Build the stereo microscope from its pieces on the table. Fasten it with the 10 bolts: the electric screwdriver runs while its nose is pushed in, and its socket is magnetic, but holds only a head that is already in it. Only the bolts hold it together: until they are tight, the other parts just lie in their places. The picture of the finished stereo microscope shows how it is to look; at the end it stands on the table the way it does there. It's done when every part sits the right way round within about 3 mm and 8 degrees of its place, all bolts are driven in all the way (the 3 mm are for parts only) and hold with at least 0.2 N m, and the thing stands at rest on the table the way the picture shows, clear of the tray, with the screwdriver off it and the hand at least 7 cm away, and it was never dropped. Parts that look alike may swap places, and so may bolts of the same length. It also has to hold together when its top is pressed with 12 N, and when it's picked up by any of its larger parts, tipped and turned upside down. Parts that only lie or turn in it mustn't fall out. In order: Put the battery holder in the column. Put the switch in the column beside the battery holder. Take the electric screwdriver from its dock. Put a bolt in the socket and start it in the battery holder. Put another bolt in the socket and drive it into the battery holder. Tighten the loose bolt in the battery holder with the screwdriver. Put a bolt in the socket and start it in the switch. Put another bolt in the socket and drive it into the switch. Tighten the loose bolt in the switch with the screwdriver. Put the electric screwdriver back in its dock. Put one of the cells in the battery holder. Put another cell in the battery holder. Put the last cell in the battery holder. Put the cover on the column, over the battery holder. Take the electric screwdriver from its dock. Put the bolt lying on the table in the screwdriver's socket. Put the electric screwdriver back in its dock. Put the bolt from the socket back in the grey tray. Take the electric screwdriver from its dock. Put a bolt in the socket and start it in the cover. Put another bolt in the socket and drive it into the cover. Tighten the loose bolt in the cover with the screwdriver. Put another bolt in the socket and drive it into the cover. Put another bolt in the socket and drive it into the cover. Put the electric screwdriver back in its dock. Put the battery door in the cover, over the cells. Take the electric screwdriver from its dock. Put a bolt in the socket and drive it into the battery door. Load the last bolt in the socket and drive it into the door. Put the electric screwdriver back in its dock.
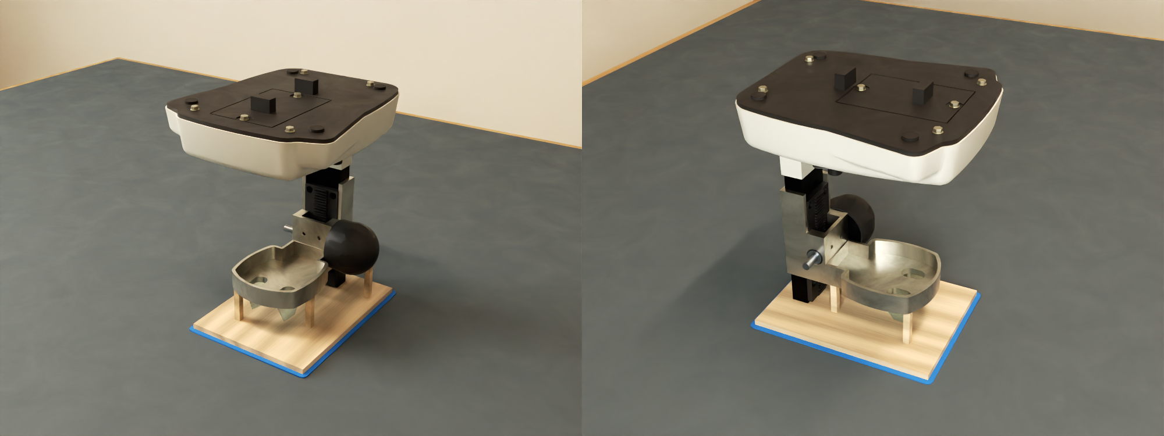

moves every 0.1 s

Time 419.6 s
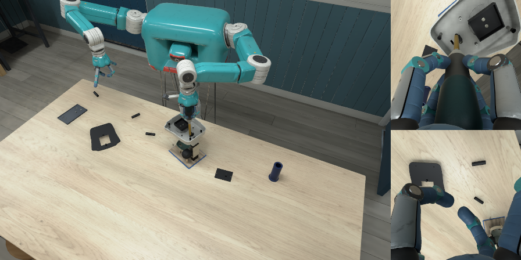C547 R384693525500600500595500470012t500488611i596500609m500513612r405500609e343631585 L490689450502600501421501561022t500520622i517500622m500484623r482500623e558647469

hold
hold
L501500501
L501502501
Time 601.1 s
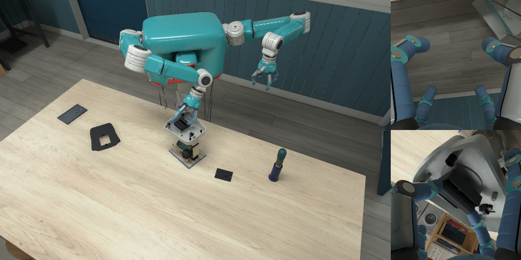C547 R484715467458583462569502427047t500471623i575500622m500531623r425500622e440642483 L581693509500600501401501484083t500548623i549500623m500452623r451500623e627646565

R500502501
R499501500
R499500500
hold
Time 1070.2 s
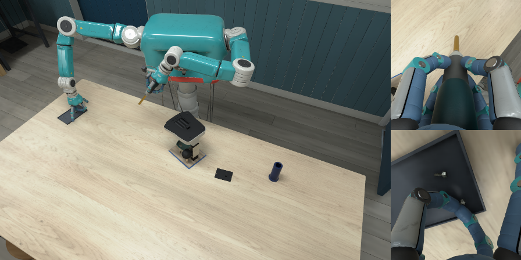C547 R322766540501600500597499477000t500496610i584500618m500507611r416500617e336651577 L445689495443582506427447542022t500517623i517500623m500481622r482500622e546659481

R517475493499507495500i494500503r506500503 Lt501477486i466502475m503532477r531502478
R532474486499513491500i494500503m500487489 Lt501477486i466502475m503532477r531502478
R540478481500517488500i495500502r505500502 Lt501477486i466502475m503532477r531502478
R544483479501518485500r504500502 Lt501477486i466502475m503532477r531502478
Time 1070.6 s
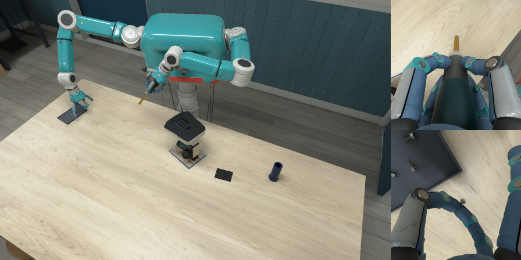C547 R334756535512599498591488461000t500496610i577500621m500507611r422500620e338647581 L445689495443582506427447542022t500517623i517500623m500481622r482500622e546658481

R547486478502518484500i498500501 Lt501477486i466502475m503532477r531502478
R549486477503519484500 Lt501477486i466502475m503532477r531502478
R550487477504519484500 Lt501477486i466502475m503532477r531502478
R549488477505518484500 Lt501477486i466502475m503532477r531502478
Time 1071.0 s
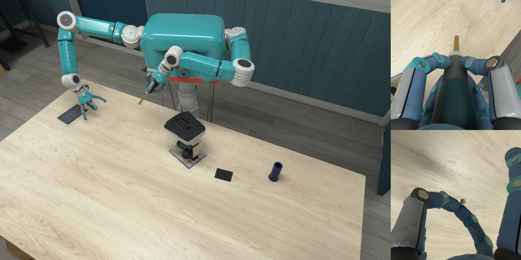C547 R353751526531595496575473439000t500496610i576500622m500507611r425500622e337648577 L445689495443582506427447542022t500517623i517500623m500481622r482500622e546659481

R547488477506518484500 Lt501477486i466502475m503532477r531502478
R547487478507518483500 Lt501477486i466502475m503532477r531502478
R548488477508517483500 Lt501477486i466502475m503532477r531502478
R549490476509516484500e500511475 Lt501477486i466502475m503532477r531502478
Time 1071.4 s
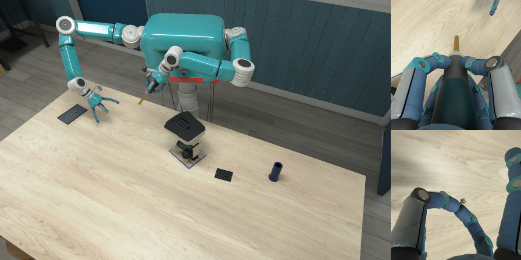C547 R377746515555584494544465417000t500496610i575500622m500507611r425500622e336652571 L445689495443582506427447542022t500517623i517500623m500481622r482500622e546659481

R549490477510515484500 Lt501477486i466502475m503532477r531502478
R549488479510515483500 Lt501477486i466502475m503532477r531502478
R547487481511514483500 Lt501477486i466502475m503532477r531502478
R544488481512513484500 Lt501477486i466502475m503532477r531502478
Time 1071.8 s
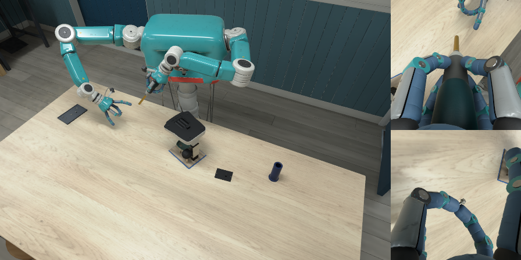C547 R396742506570571492519471406000t500496610i575500622m500507611r425500622e337657560 L445689495443582506427447542022t500517623i517500623m500481622r482500622e546659481

R538490482510511486500 Lt501477486i466502475m503532477r531502478
R529493486508508489500 Lt501477486i466502475m503532477r531502478
R516495493505504494500 Lt501477486i466502475m503532477r531502478
R506497498 Lt501477486i466502475m503532477r531502478
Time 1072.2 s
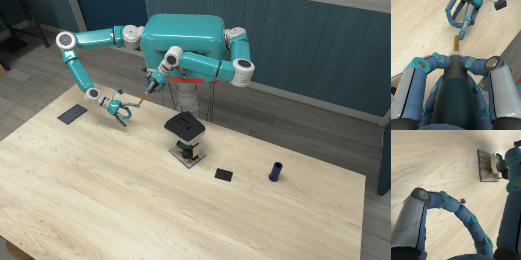C547 R411738499581558491501484401000t500496610i575500622m500507611r425500622e338662552 L445689495443582506427447542022t500517623i517500623m500481622r482500622e546659481

Lt501477486i466502475m504532477r531502478
R500498501499501500500 Lt501477486i466502475m504532477r531502479
Lt501477486i466502475m504532477r531502479
Lt501477486i466502475m504532477r531502479
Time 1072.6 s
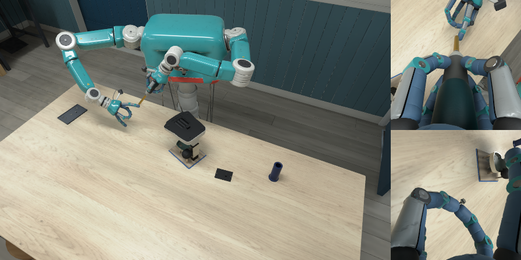C547 R412738499581558490500483401000t500496610i575500622m500507611r425500622e338662553 L445689495443582506427447542022t500517623i517500623m500481622r481500622e546659481

R500499501 Lt501477486i466502475m504532477r531502479
Lt501477486i466502475m504532477r531502479
Rt500512489m500482483 L497501501t501477486i466502475m504532477r531502479
R500498501t500513488m500481482 L493508502500500499500t501477486i466502475m504532477r531502479
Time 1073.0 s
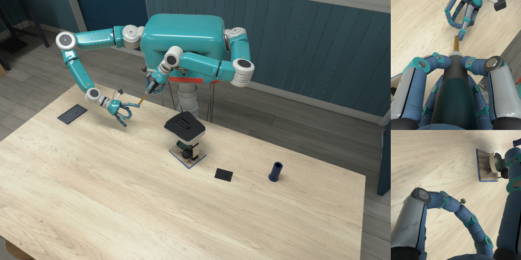C547 R412738499581558490500483401000t500496610i575500622m500507611r425500622e338662553 L444690495443582506427447542022t500517623i517500623m500481622r481500622e545659481

L487516501t501477486i466502475m504532477r531502479
Rm500480481 L481522500499499499500t501477486i466502475m504532477r531502479
L480523500t501477486i466502475m504532477r531502479
L483520501500500499500t501477486i466502475m504532477r531502479
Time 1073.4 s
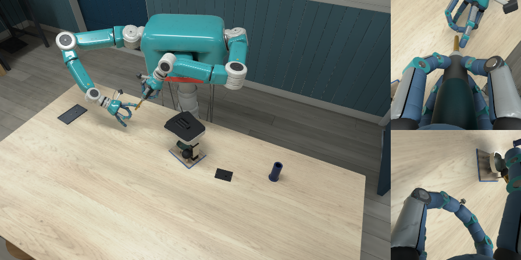C547 R412738499581558490500483401000t500497610i575500622m500507611r425500622e338662553 L438698495445583505426448542022t500517623i517500623m500481622r481500622e538663481

L489514501t501477486i466502475m504532477r531502479
L494508502t501477486i466502475m504532477r531502479
L497502502t501477486i466502475m504532477r531502479
L499499501t501477486i466502475m504532477r530502479
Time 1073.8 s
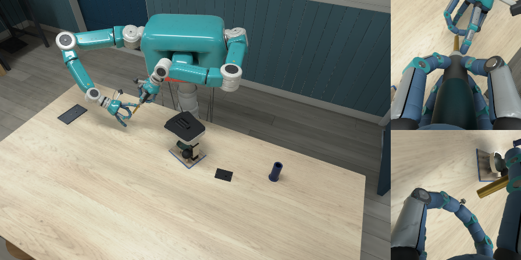C547 R411738499581558490500483401000t500497610i575500622m500507611r425500622e338662553 L434704495445584506425449542022t500517623i517500623m500481622r482500622e534666482

Lt501477486i466502475m504532477r530502479
Lt501477486i466502475m504532477r530502479
Lt501477486i466502475m504532477r530502479
Lt501477486i466502475m504532477r530502479
Lt501477486i466502475m504532477r530502479
Lt501477486i466502475m504532477r530502479
Lt501477486i466502475m504532477r530502479
Lt501477486i466502475m504532477r530502479
Lt501477486i466502475m504532477r530502479
Lt501477486i466502475m504532477r530502479
Lt501477486i466502475m504532477r530502479
Lt501477486i466502475m504532477r530502479
Lt501477486i466502475m504532477r530502479
Lt501477486i466502475m504532477r530502479
Lt501477486i466502475m504532477r530502479
Lt501477486i466502475m504532477r530502479
Lt501477486i466502475m504532477r530502479
R499498501 Lt501477486i466502475m504532477r530502479
R498497500 L501496502t501477486i466502475m504532477r530502479
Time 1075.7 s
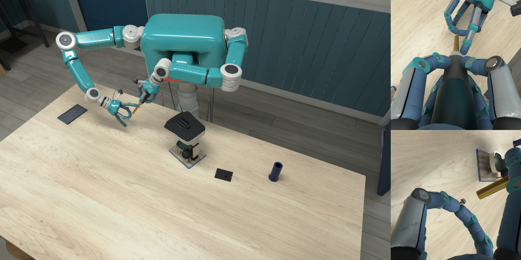C547 R411738499581558490500483401000t500497610i575500622m500507611r425500622e338662553 L434704495445584505425448542022t500517623i517500623m500481622r481500622e534666482

R493494500 L504492502t501477486i466502475m504532477r530502479
R487490502 L509485501t501477486i466502475m504532477r530502479
R476492507500500503500 L515477501t501477486i466502475m504532477r530502479
R465498513501499508500 L520469501t501477486i466502475m504532477r530502479
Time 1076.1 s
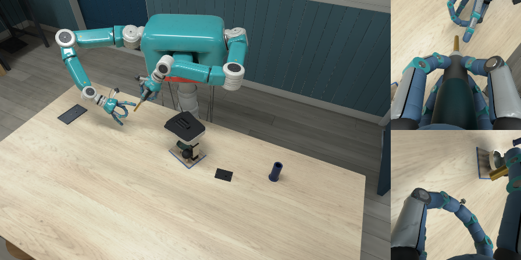C547 R405736500580559490500483401000t500497610i575500622m500507611r425500622e338659556 L437699495445583505425448542022t500517623i517500623m500481622r481500622e538663481

R457504518502499512500 L520468501t501477486i466502475m504532477r530502479
R455509522502500513500 L518472500t501477486i466502475m504532477r530502479
R454511522501500514500 L512481500t501477486i466502475m504532477r530502479
R453510519501500514500 Lt501477486i466502475m504532477r530502479
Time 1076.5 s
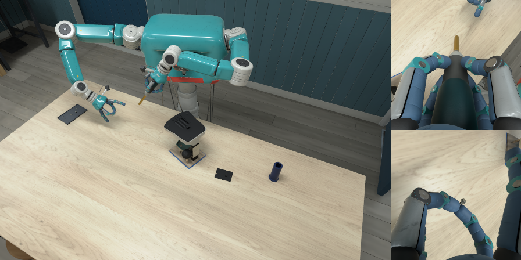C547 R386740508567573492504486401000t500497610i575500622m500507611r425500622e337654566 L444689495445583505425448542022t500517623i517500623m500481622r481500622e544658481

R451509518502500514500 Lt501477486i466502475m504532477r530502479
R451509520502500514500 Lt501477486i466502475m504532477r530502479
R451509522502500515500 Lt501477486i466502475m504532477r530502479
R451508523502500515500 Lt501477486i466502475m504532477r530502479
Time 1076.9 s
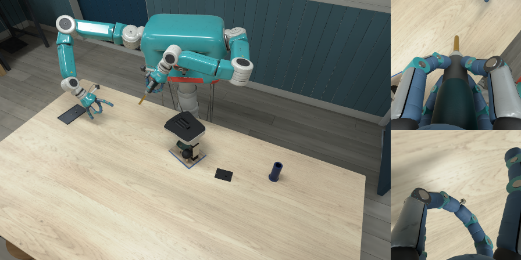C547 R366744515553585493506489401000t500497610i575500622m500507611r425500622e337650573 L445688495445584505425448542022t500517623i517500623m500481622r481500622e544657481

R451507523502500515500 Lt501477486i466502475m504532477r530502479
R451507523502500514500 Lt501477485i466502474m504532477r530502479
R453508523502500514500 Lt501477485i466502474m504532477r530502479
R452509522501500515500 Lt501477486i466502475m504532477r530502479
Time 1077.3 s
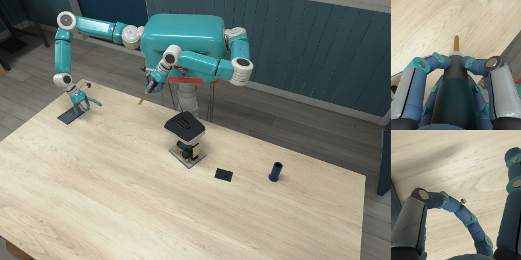C547 R342749526531595496508494401000t500497610i575500622m500507611r425500622e337648578 L445688495445584505425448542022t500517623i517500623m500481622r481500622e544657481

R453510521501500515500 Lt501477487i466502475m504532477r530502479
R454512520502500514500 Lt501478487i466502475m504532477r530502479
R456516519502500513500 Lt501477486i466502474m504532477r530502479
R457521518501500513500 Lt501477485i466502474m504532477r530502479
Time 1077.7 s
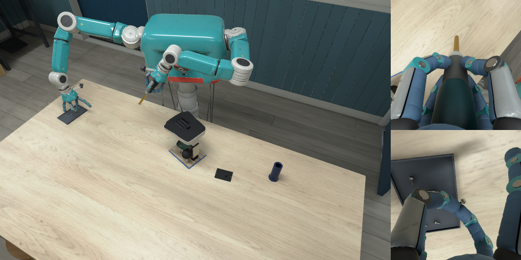C547 R321756535511599499509498400000t500497610i575500622m500507611r425500622e337649579 L445688495445584505425448542022t500517623i517500623m500481622r481500622e544657481

R466522515501500511500 Lt501477486i466502475m504532478r530502480
R479518509501500507500e497510488 Lt501477486i466502475m504532477r530502479
R491514504 Lt501477486i466502475m504532477r530502479
R497511500 Lt501477486i466502474m504532477r530502479
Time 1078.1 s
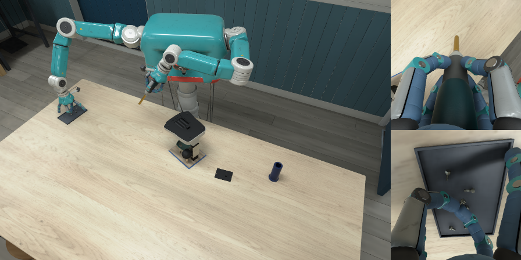C547 R311764539500600500509500400000t500497610i575500622m500507611r425500622e336653574 L444688495445584505425448542022t500517623i517500623m500481622r481500622e544657481

R500509501 Lt501477486i466502474m504532477r530502479
R501509500 Lt501477486i466502475m504532477r530502479
R500508501i495500503 Lt501477486i466502475m504532477r530502479
Ri494500503 Lt501477486i466502475m504532477r530502479
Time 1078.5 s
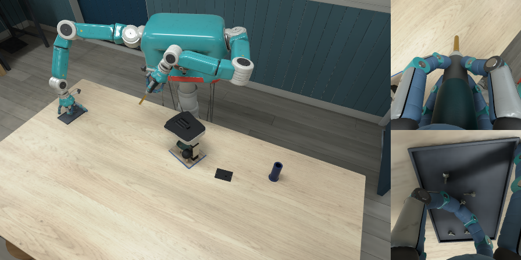C547 R311766538499600499509499400000t500497610i583500618m500507611r423500621e336655573 L445688495445583505426448542022t500517623i517500623m500481622r481500622e544657481

Lt501477486i466502474m504532477r530502479
Ri494500503 Lt501477486i466502474m504532477r530502479
Ri494500503 Lt501477486i466502475m504532477r530503479
Lt501477486i466502475m504532477r530503479
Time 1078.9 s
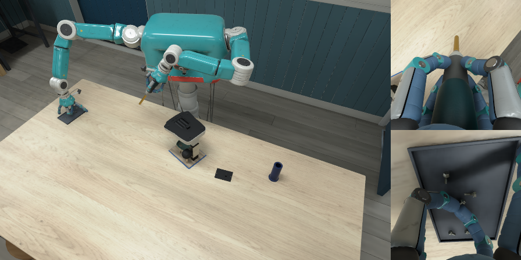C547 R310767538498600499508499400000t500497610i585500617m500507611r424500621e336655573 L445688495445583505426448542022t500517623i517500623m500481622r481500622e544657481

Rt500507494i497500502m500488491r501500500 Lt501477486i466502475m504532477r530503479
Rt500501499i499500500m500499499r499500500 Lt501477486i466502474m504532477r530503479
Rt500499500i499500500m500501500r499500500 Lt501477486i466502474m504532477r530503479
Rt500497500i499500501m500503500r499500500 Lt501477486i466502475m504532477r530503479
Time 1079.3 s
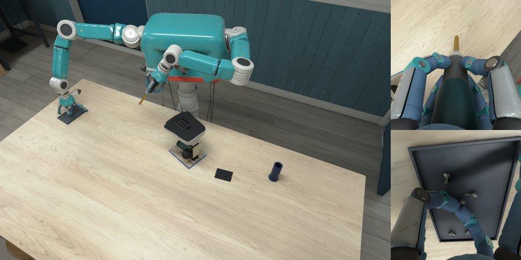C547 R310767538498600499509499400000t500496610i586500615m500507611r424500621e336655573 L445688495445583505426448542022t500517623i517500623m500481622r481500622e544657481

Rt500496500i499500501m500504500 Lt501477486i466502475m504532477r530503479
Rt500493500i501500500m500506500r496500498 Lt501477486i466502475m504532477r530503479
Rt500494500i505500497m500506500r490500495 Lt501477486i466502474m504532477r530503479
Ri507500495m500505501r482500489 Lt501477486i466502474m504532477r530503479
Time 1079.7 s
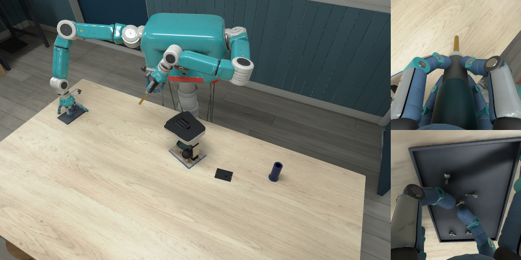C547 R310767538497600499509499400010t500489610i590500614m500512610r419500619e336655573 L445688495445583505425448542022t500517623i517500623m500481622r481500622e544657481

Ri508500494m500504501r485500491 Lt501477486i466502475m504532477r530503479
Rt500499501i507500494m500503502r489500492 Lt501477486i466502475m504532477r530503479
Rt500499501m500502501r490500491 Lt501477486i466502475m504532477r530503479
Rt500501500i500500499m500497499r496500496 Lt501477486i466502474m504532477r530503479
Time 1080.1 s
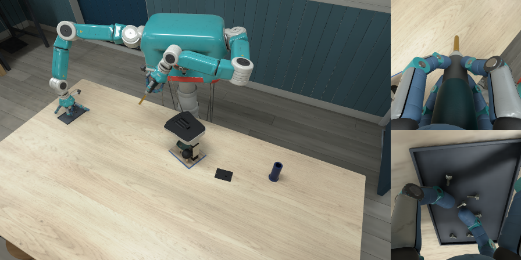C547 R310768539499600500509500400012t500488610i597500608m500514610r404500609e336655573 L445688495445584505425448542022t500517623i517500623m500481622r481500622e544657481

Rt500503498i496500504m500494497r503500502 Lt501477486i466502474m504532477r530503479
R502498500t500504497i493500506m500493496 Lt501477486i466502475m504532477r530503479
R502496500t500503498i493500506m500495497r505500504 Lt501477486i466502475m504532477r530503479
R501492500t500496502i503500497m500503503r497500498 Lt501477486i466502475m504532477r530503479
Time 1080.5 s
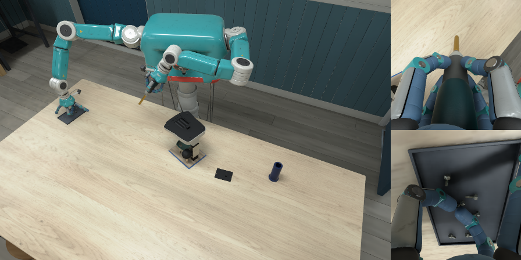C547 R310768538500600500509500400003t500492608i591500613m500508607r408500611e336655573 L445688495445584505425448542022t500517623i517500623m500481622r481500622e544657481

R500489499i504500497 Lt501477486i466502474m504532477r530503479
R498486497t500496503i507500494 Lt501477486i466502474m504532477r530503479
R496484496 Lt501477486i466502475m504532477r530503479
R496484496i503500498 Lt501477486i466502475m504532477r530503479
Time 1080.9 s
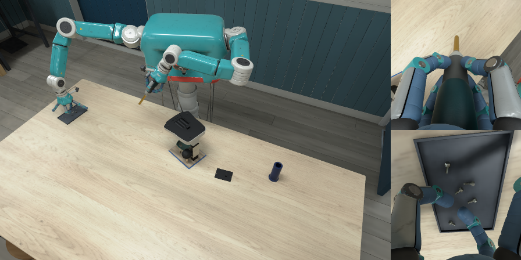C547 R309762537500600500509500400012t500487611i596500609m500512611r404500608e336653575 L445688495445584505425448542022t500517623i517500623m500481622r481500622e544657481

R497488497 Lt501477486i466502475m504532477r530503479
R498493498 Lt501477486i466502474m504532477r530503479
Lt501477486i466502474m504532477r530503479
Lt501477486i466502475m504532477r530503479
Lt501477486i466502475m504532477r530503479
Lt501477486i466502475m504532477r530503479
Lt501477486i466502475m504532477r530503480
Lt501477486i466502475m505532477r530503480
Lt501477486i466502474m505532477r530503479
Lt501477486i466502474m505532477r530503479
Lt501477486i466502475m505532477r530503480
Lt501477486i466502475m505532477r530503479
Lt501477486i466502475m505532477r530503480
Lt501477486i466502475m505532477r530503480
Lt501477486i466502475m505532477r530503480
Lt501477486i466502475m505532477r530503480
Lt501477486i466502475m505532477r530503480
Lt501477486i466503475m505532477r530503480
Lt501477486i466503475m505532477r530503480
Lt501477486i466503475m505532477r530503480
Lt501477486i466503475m505532477r530503480
Lt501477486i466503475m505532477r530503480
Lt501477486i466503475m505532477r530503480
Lt501477486i466503475m505532477r530503480
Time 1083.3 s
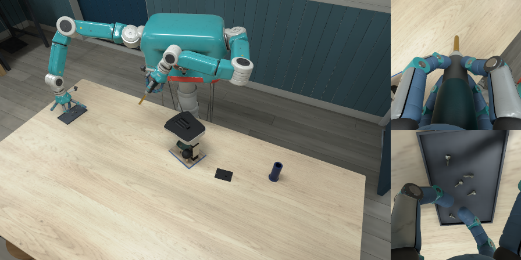C547 R309760536500600500509500400012t500487611i596500608m500512611r404500608e336652575 L445688495445584505425448542022t500517623i517500623m500481622r481500622e544657481

Lt501477486i466503475m505532477r530503480
Lt501477486i466503475m505532477r530503480
Lt501477486i466503475m505532477r530503480
Lt501477486i466503475m505532477r530503480
Lt501477486i466503475m505532477r530503480
Lt501477486i466503475m505532477r530503480
Lt501477486i466503475m505532477r530503480
Lt501477486i466503475m505532477r530503480
R501499502500499500500 Lt501477486i466503475m505532477r530503480
R501499503 Lt501477486i466503475m505532477r529503480
R501498504500499500500 Lt501477486i466503475m505532477r529503480
R501498503 Lt501477486i466503475m505532477r529503480
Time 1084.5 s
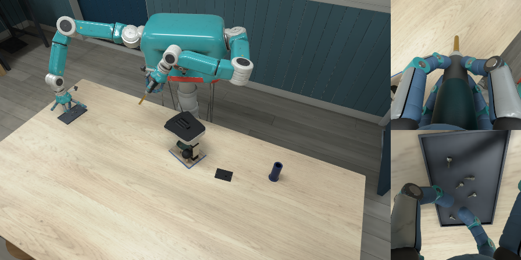C547 R309760537500600500510500401012t500487611i596500608m500512611r404500608e336651576 L445688495445584505425448542022t500517623i517500623m500481622r481500622e544657481

Lt501477486i466503475m505532477r529503480
Lt501477486i466503475m505532477r529503480
Lt501477486i466503475m505532477r529503480
Lt501477486i466503475m505532477r529503480
Lt501477486i466503475m505532477r529503480
Lt501477486i466503475m505532477r529503480
Lt501477486i466503475m505532477r529503480
Lt501477486i466503475m505532477r529503480
Lt501477486i466503475m505532477r529503480
Lt501477486i466503475m505532477r529503480
Lt501477486i466503475m505532477r529503480
Lt501477486i466503475m505532477r529503480
Lt501477486i466503475m505532477r529503480
Lt501477486i466503475m505532477r529503480
Lt501477486i466503475m505532477r529503480
Lt501477486i466503475m505532477r529503480
Lt501477486i466503475m505532477r529503480
Lt501477486i466503475m505532477r529503480
Lt501477486i466503475m505532477r529503480
Lt501477486i466503475m505532477r529503480
Lt501477486i466503475m505532477r529503480
Lt501477486i466503475m505532477r529503480
Lt501477486i466503475m505532477r529503480
Lt501477486i466503475m505532477r529503480
Lt501477486i466503475m505532477r529503480
Lt501477486i466503475m505532477r529503480
Lt501477486i466503475m505532477r529503480
Lt501477486i466503475m505532477r529503480
Lt501477486i466503475m505532477r529503480
Lt501477486i466503475m505532477r529503480
R502503502 Lt501477486i466503475m505532477r529503480
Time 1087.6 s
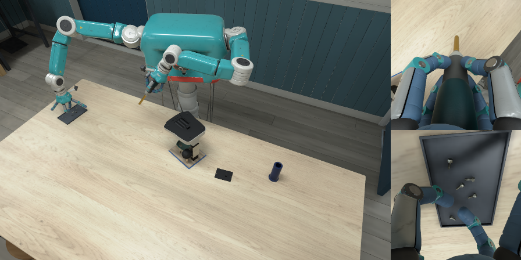C547 R309760537500600500511500401012t500487611i596500608m500512611r404500608e336651576 L445688495445584505425448542022t500517623i517500623m500481622r481500622e544657481

R505511502 Lt501477486i466503475m505532477r529503480
R505514502 Lt501477486i466503475m505532477r529503480
R503514502 Lt501477487i466503475m505532477r529503480
R502510501 Lt501477486i466503475m505532477r529503480
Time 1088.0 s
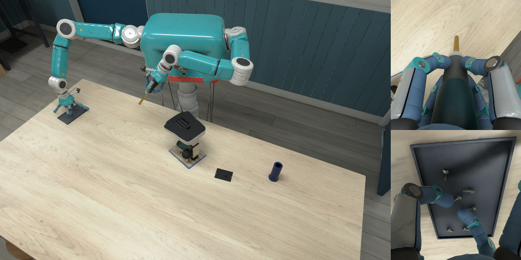C547 R311766538500600500511500401012t500487611i596500608m500512611r404500608e336654573 L445688495445584505425448542022t500517623i517500623m500481622r481500622e544657481

R501507501 Lt501477486i466503475m505532477r529503480
Lt501477486i466503475m505532477r529503480
Lt501477486i466503475m505532477r529503480
Lt501477486i466503475m505532477r529503480
Lt501477486i466503475m505532477r529503480
Rt500499501 Lt501477486i466503475m505532477r529503480
Rt500504501m500496501 Lt501477486i466503475m505532477r529503480
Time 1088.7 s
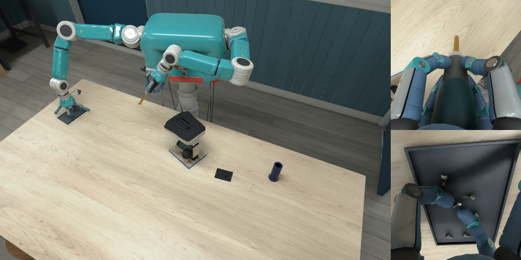C547 R311768538500600500511500401011t500488610i596500608m500512610r404500608e336655573 L445688495445584505425448542022t500517623i517500623m500481622r481500622e544657481

Lt501477486i466503475m505532477r529503480
Rt500504501m500496501 Lt501477486i466503475m505532477r529503480
Rt500504500m500496500 Lt501477486i466503475m505532477r529503480
Rt500504500m500496500 Lt501477486i466503475m505532477r529503480
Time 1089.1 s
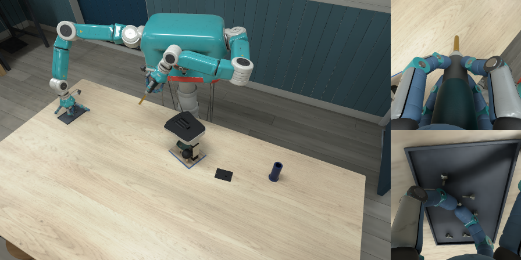C547 R311768538500600500511500401001t500493611i596500608m500507611r404500608e336655573 L445688495445584505425448542022t500517623i517500623m500481622r481500622e544657481

Rt500504501m500496501 Lt501477486i466503475m505532477r529503480
Rt500500499i499500501m500498499r501500501 Lt501477486i466503475m505532477r529503480
R501501501t500501498i495500504m500497497r503500503 Lt501477486i466503475m505532477r529503480
Rr505500504 Lt501477486i466503475m505532477r529503480
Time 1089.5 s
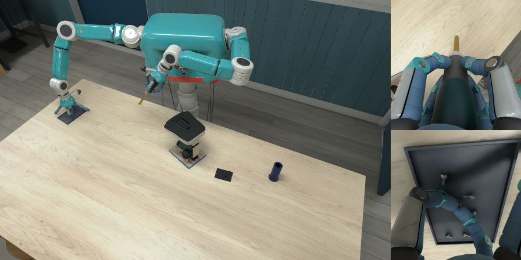C547 R311768538500600500511500401000t500494610i595500609m500506610r404500609e336656573 L445688495445584505425448542022t500517623i517500623m500481622r481500622e544657481

Rt500504499i495500504m500496498r505500504 Lt501477486i466503475m505532477r529503480
Ri495500504r504500503 Lt501477486i466503475m505532477r529503480
Rt500503499i495500504r505500504 Lt501477486i466503475m505532477r529503480
Ri494500504r505500504 Lt501477486i466503475m505532477r529503480
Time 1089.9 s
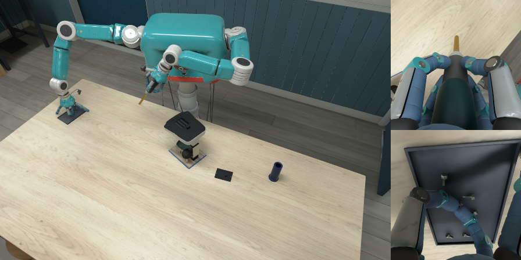C547 R311768538500600500511500401000t500495611i590500614m500506611r410500614e336655573 L445688495445584505425448542022t500517623i517500623m500481622r481500622e544657481

Rm500495497 Lt501477486i466503475m505532477r529503480
Rr501500501 Lt501477486i466503475m505532477r529503480
Ri495500503 Lt501477486i466503475m505532477r529503480
Lt501477486i466503475m505532477r529503480
Lt501477486i466503475m505532477r529503480
Lt501477486i466503475m505532477r529503480
Lt501477486i466503475m505532477r529503480
Lt501477486i466503475m505532477r529503480
Lt501477486i466503475m505532477r529503480
Lt501477486i466503475m505532477r529503480
Lt501477486i466503475m505532477r529503480
Rt500504497m500493495 Lt501477486i466503475m505532477r529503480
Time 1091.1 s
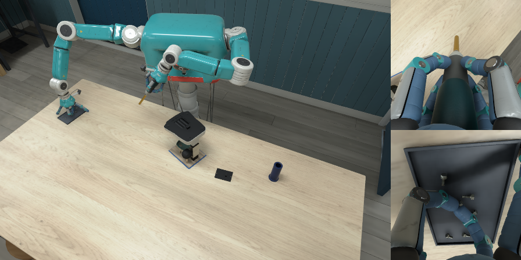C547 R311768538500600500511500401000t500495611i588500615m500506611r411500615e336655573 L445688495445584505425448542022t500517623i517500623m500481622r481500622e544657481

R500500501t500507495m500488492 Lt501477486i466503475m505532477r529503480
R499499501t500509493i494500504m500485489r502500501 Lt501477486i466503475m505532477r529503480
R499496501m500485488r503500502 Lt501477486i466503475m505532477r529503480
R500491501r504500502 Lt501477486i466503475m505532477r529503480
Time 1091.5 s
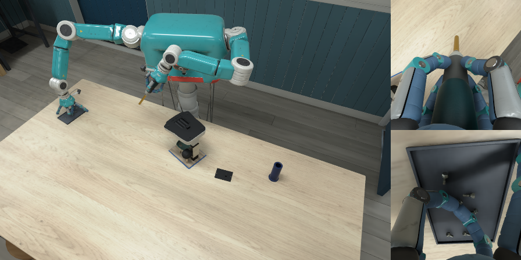C547 R311767538500600500511500401000t500495611i585500617m500505611r413500616e336655573 L445688495445584505425448542022t500517623i517500623m500481622r481500622e544657481

R502485501i494500503r505500503 Lt501477486i466503475m505532477r529503480
R507479499500499498500i494500503r505500503 Lt501477486i466503475m505532477r529503480
R520475493499499494500i494500503r506500503 Lt501477486i466503475m505532477r529503480
R532474487499500491500i495500502r505500503 Lt501477486i466503475m505532477r529503480
